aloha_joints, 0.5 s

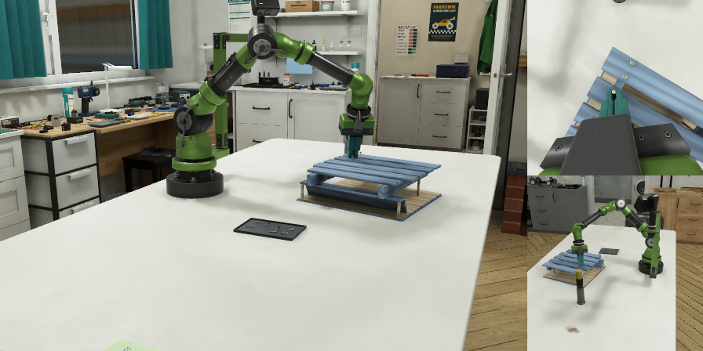R joints 5 41 39 86 -26 72 -108, 412 238 108, -17 27 -95, 87 48 -1, 6. Camera 847 -1303 430, -42 88 -24, 90 43 0
[0.082, 0.722, 0.689, 1.502, -0.462, 1.249, -1.885, 0.06]

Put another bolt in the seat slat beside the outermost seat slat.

[0.092, 0.713, 0.693, 1.518, -0.454, 1.239, -1.886, 0.00]
